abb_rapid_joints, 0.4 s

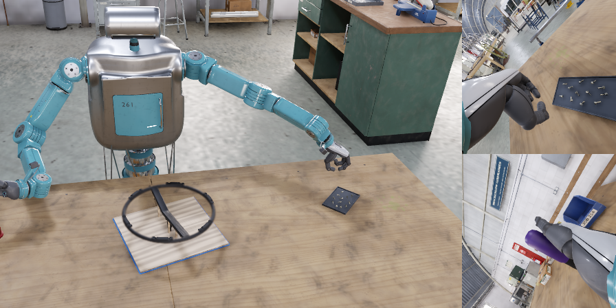R joints 34 39 -31 79 116 72 24, 620 -513 192, 91 -24 35, -26 -97 0, 0, tips 64 95 80, 23 80 105, 4 84 111. L joints 81 50 -58 23 35 -69 68, 533 723 88, 0 1 -100, 0 -100 -1, 4, tips 18 -33 106, 18 -61 108, 6 -43 74. Torso joints 236. Base. Camera 1930 -95 1093, -82 23 -52, 24 97 5
T_ROB_R: MoveAbsJ [33.9,39.4,-31.0,78.8,115.8,72.0,24.4], vmax, fine, tool0;
T_ROB_R: g_MoveTo 0.0;
T_ROB_R: Set_thumb [64.0,95.5,80.0];
T_ROB_R: Set_index [23.5,80.2,104.6];
T_ROB_R: Set_middle [4.5,84.3,111.4];
T_ROB_L: MoveAbsJ [81.2,50.2,-57.6,23.0,35.3,-68.5,68.3], vmax, fine, tool0;
T_ROB_L: g_MoveTo 3.7;
T_ROB_L: Set_thumb [17.5,-33.2,106.5];
T_ROB_L: Set_index [18.0,-60.6,107.6];
T_ROB_L: Set_middle [6.5,-43.3,74.2];
Set_torso [236.3];
Set_base [0.0,0.0,0.0];

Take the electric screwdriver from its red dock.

T_ROB_R: MoveAbsJ [36.5,38.2,-32.8,77.9,116.3,72.9,23.3], vmax, fine, tool0;
T_ROB_R: Set_thumb [64.2,95.3,80.1];
T_ROB_R: Set_index [23.5,80.3,104.5];
T_ROB_R: Set_middle [4.5,84.5,111.5];
T_ROB_L: MoveAbsJ [81.1,50.6,-57.5,23.9,35.3,-68.9,68.5], vmax, fine, tool0;
T_ROB_L: Set_thumb [17.6,-33.4,106.3];
T_ROB_L: Set_index [17.7,-60.6,107.6];
T_ROB_L: Set_middle [5.7,-43.3,74.4];
Set_torso [235.1];
